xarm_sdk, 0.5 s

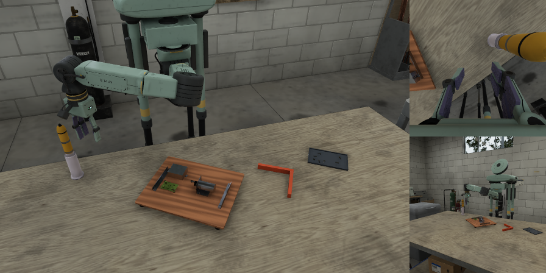R 443 -360 172, -2 2 -100, -67 -74 0, 56. Base. Camera 1392 -207 779, -78 22 -58, 28 96 -1
arm.set_servo_cartesian([442.8, -359.5, 172.0, -180.0, 1.4, -42.0])
arm.set_gripper_position(397)
base.move(0.0, 0.0, 0.0)

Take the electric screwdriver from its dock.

arm.set_servo_cartesian([412.9, -395.8, 185.3, -180.0, 0.0, -54.9])
